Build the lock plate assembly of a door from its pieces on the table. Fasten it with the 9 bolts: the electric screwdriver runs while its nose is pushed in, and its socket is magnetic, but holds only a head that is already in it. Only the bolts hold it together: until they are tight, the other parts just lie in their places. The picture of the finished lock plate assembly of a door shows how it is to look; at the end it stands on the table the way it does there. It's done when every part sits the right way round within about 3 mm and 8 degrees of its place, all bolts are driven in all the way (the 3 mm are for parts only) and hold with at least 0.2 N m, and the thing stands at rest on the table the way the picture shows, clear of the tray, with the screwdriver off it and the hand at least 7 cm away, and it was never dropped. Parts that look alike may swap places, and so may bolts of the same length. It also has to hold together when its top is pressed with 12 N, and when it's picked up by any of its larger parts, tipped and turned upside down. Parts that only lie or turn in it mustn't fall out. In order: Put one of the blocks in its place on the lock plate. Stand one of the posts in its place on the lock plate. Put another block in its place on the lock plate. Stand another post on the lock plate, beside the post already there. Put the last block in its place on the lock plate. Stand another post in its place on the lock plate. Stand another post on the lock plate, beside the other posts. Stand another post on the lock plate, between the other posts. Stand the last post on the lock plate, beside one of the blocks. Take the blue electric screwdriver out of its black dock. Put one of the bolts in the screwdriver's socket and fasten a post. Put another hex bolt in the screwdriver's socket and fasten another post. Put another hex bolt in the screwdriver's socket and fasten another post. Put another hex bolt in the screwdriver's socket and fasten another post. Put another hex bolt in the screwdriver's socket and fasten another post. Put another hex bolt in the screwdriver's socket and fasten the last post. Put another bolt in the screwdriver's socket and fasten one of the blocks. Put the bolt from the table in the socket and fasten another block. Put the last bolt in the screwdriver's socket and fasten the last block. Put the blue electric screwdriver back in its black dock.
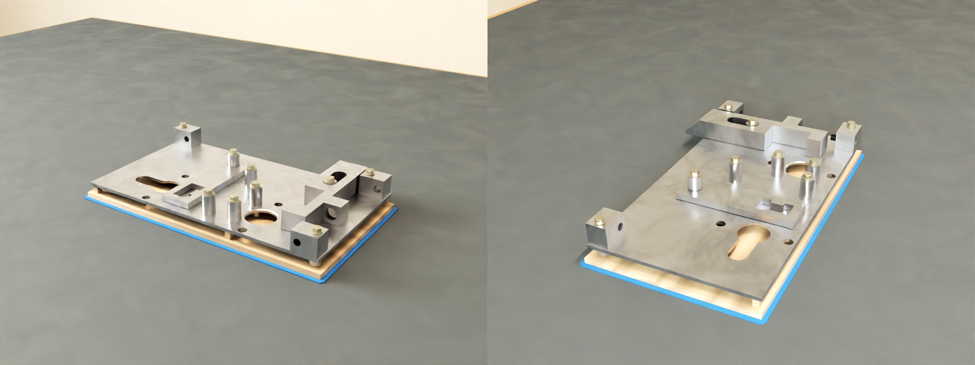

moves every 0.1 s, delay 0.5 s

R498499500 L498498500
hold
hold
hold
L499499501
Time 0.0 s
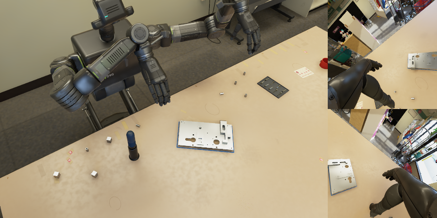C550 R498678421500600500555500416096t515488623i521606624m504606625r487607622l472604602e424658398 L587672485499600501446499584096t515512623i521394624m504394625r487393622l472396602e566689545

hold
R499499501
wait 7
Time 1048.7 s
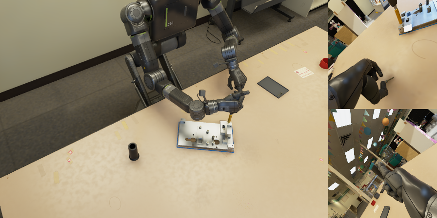C550 R591709450569488572570484430000t567594579i521534570m505529566r489526561l473539574e492730493 L598758498500600500446500584005t518468606i518438608m506457574r490460566l479461560e605734591

hold
hold
hold
hold
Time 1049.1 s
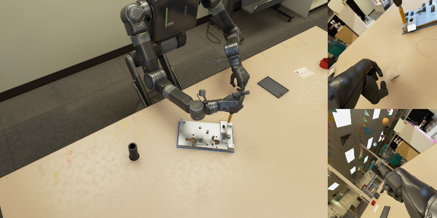C550 R591709451569488572570484430000t567594579i521534570m505529566r489526561l473539574e492730493 L601756500500600500446500584005t518468606i518438608m506457574r490460566l479461560e607733593

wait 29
L499499500500504500500
L498499499500510500500
L497498498500514500500
L496498498500517500500
L497499499499519500500
L497499499499519501500
L497498498500519501500
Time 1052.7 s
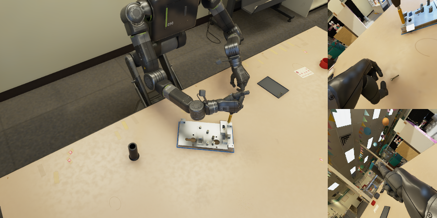C550 R591709450569488572570484430000t567594579i521534570m505529566r489526561l473539574e492730493 L601756500500600501449499586005t518468606i518438608m506457574r490460566l479461560e607732594

L497498498500519500500
L497499498500519500500
L497499499500519500500
L497498499499519500500
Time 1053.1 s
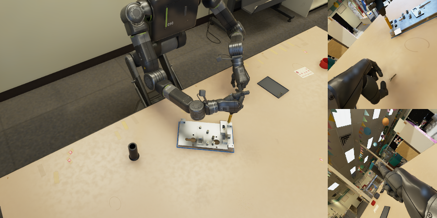C550 R591709451569488572570484430000t567594579i521534570m505529566r489526561l473539574e492730493 L600756499500600500476500597005t518468606i518438608m506457574r490460566l479461560e613728596

L497498499499519500500
L497499499500519500500
L497499499500519500500
L497499499500519500500
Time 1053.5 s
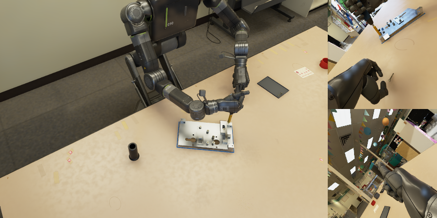C550 R591709451569488572570484430000t567594579i521534570m505529566r489526561l473539574e492730493 L599756498500600501504499600005t518468606i518438608m506457574r490460566l479461560e617724596

L498498499500519501500
L497499499500519501500
L497499499500519500500
L497499500500519500500
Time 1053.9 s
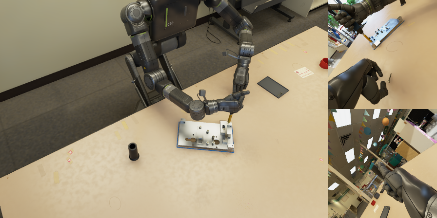C550 R591709451569488572570484430000t567594579i521534570m505529566r489526561l473539574e492730493 L598756497500600500531500595005t518468606i518438608m506457574r490460566l479461560e620720595

L497499500500519500500
L497499500500519500500
L497499499500519500500
L497499499500519500500
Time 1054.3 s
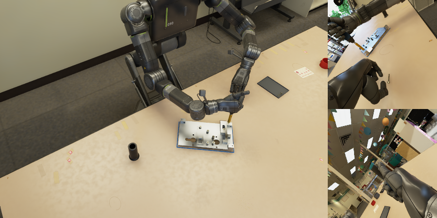C550 R591709451569488572570484430000t567594579i521534570m505529566r489526561l473539574e492731493 L597756497500600500556500583005t518468606i518438608m506457574r490460566l479461560e622718591

L497499499500519500500
L497500500500519500500
L497499500500519500500
L498500500500519499500
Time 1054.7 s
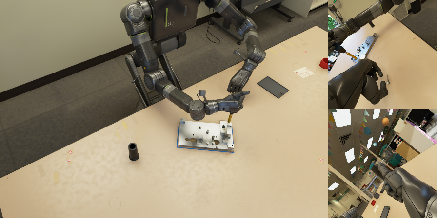C550 R591709451569488572570484430000t567594579i521534570m505529566r489526561l473539574e492731493 L597756496500600500577500564005t518468606i518438608m506457574r490460566l479461560e623716586

L498500500500519499500
L497500500500519500500
L497499500500518500500
L498500500500518500500
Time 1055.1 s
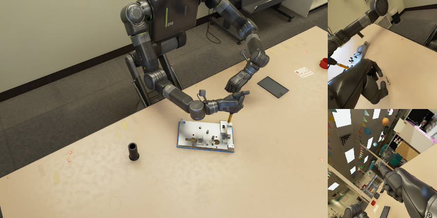C550 R591709451569488572570484430000t567594579i521534570m505529566r489526561l473539574e492731493 L596756496500600500590500543005t518468606i518438608m506457574r490460566l479461560e622715580

L498500500501519500500
L498499500500519500500
L498499500500519499500
L498500500500519499500
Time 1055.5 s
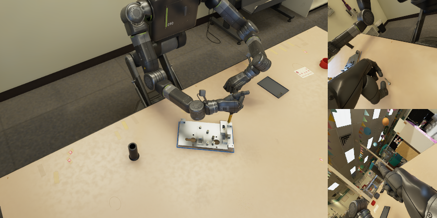C550 R591709451569488572570484430000t567594579i521534570m505529566r489526561l473539574e492731493 L595757496500600500599500516005t518468606i518438608m506457574r490460566l479461560e621714573

L498501501500519500500
L498502501500518500500
L498503501500517500500
L499505500500513499500
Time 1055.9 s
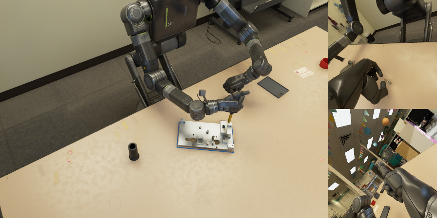C550 R591709450569488572570484430000t567594579i521534570m505529566r489526561l473539574e492731493 L595757495500600500599500486005t518468606i518438608m506457574r490460566l479461560e619711564

L499510500501508499500
L499509500
L499503501500501500500
hold
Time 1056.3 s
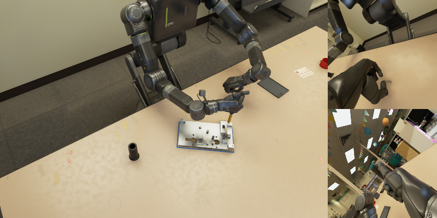C550 R591709450569488572570484430000t567594579i521534570m505529566r489526561l473539574e491731493 L594758495500600500593500462005t518468606i518438608m506457574r490460566l479461560e617710559

L500499501
hold
hold
hold
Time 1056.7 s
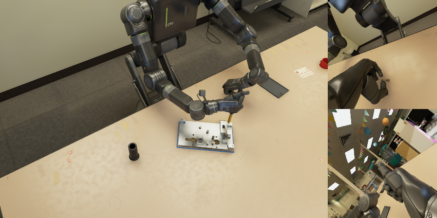C550 R590709450569488572570484430000t567594579i521534570m505529566r489526561l473539574e491731493 L594762495500600501588500453005t518468606i518438608m506457574r490460566l479461560e614709556

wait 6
L499499501
L499502501
L498504501499501500500
L498504501
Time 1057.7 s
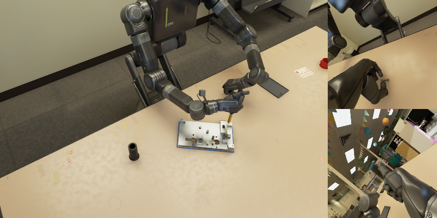C550 R590709450569488572570484430000t567594579i521534570m505529566r489526561l473539574e491731493 L594762495500600500588500453005t518468606i518438608m506457574r490460566l479461560e614709556

L499503501
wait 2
L499499501
hold
L499500501
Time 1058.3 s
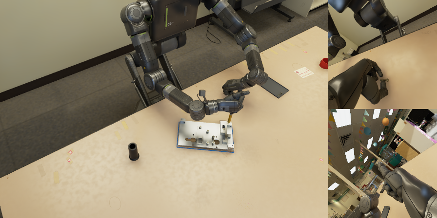C550 R590709450569488572570484430000t567594579i521534570m505529566r489526561l473539574e491731493 L594763495500600500588500452005t518468606i518438608m506457574r490460566l479461560e614710556

Lt500497500i500503500
Lt500495500i500505500
Li500505500
Li500505500
Li501505500
Lt500499500i501505500
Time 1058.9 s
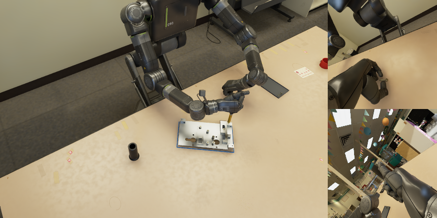C550 R590709450569488572570484430000t567594579i521534570m505529566r489526561l473539574e491731493 L594764495500600500588500452005t518467606i518438608m506457574r490460566l479461560e614710556

Lt500498500
Lt500496500
L500500500t500500499i500501499
Lt500499498i500503498m500500498r500500498l500500498
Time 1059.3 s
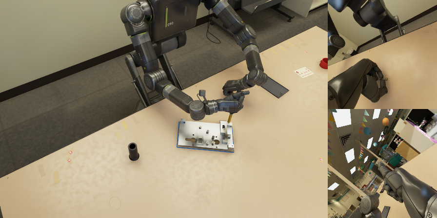C550 R590709450569488572570484430000t567594579i521534570m505529566r489526561l473539574e491731493 L594764495500600500588500452000t518463606i519444608m507457574r490460566l479461560e614710556

Lm500500497r500500497
L499499501t500497498i500504498m500500497l501500497
Lt501497499m500500497r500500497
L499500501m500500497l501499498
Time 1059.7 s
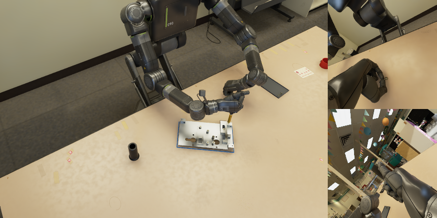C550 R590709450569488572570484430000t567594579i521534570m505529566r489526561l473539574e491731493 L594764495500600500588500452000t517462607i519447609m507457574r490460566l479461560e614710556

Lr500499498
Lm500500498r500499498l500499499
Lt500497499
Ll500500499
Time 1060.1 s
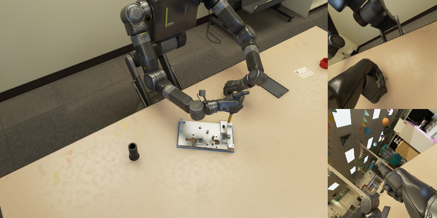C550 R591709450569488572570484430000t567594579i521534570m505529566r489526561l473539574e491731493 L594764495500600500588500452000t517463606i519448608m507457572r490460563l479461557e614710556

L499500501
hold
hold
hold
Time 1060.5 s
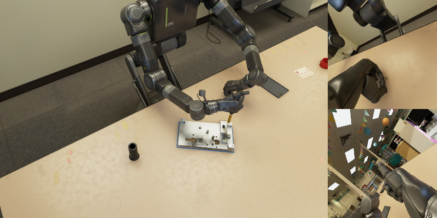C550 R590709450569488572570484430000t567594579i521534570m505529566r489526561l473539574e491731493 L594765495500600500588500452000t518463606i519448608m507456569r490459561l479460555e614711556

hold
hold
hold
hold
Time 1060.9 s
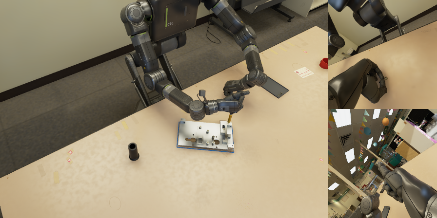C550 R590709450569488572570484430000t567594579i521534570m505529566r489526561l473539574e491731493 L594765495500600500588499452000t517463606i519448608m507456568r490459560l479460555e613711556

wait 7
Le477524499
hold
L499499502
L501496501e504495499
L500494501
L500493500r500500501l500500501e507493499
L499491500m500500501
L500489501i501502498e507493500
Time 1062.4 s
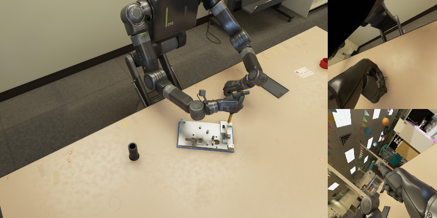C550 R590709450569488572570484430000t567594579i521534570m505529566r489526561l473539574e492730493 L594765495500600500588500452000t517462606i519448608m507456568r490459560l479460555e608717556

L500488501
L499489501e505492499
L499493500
hold
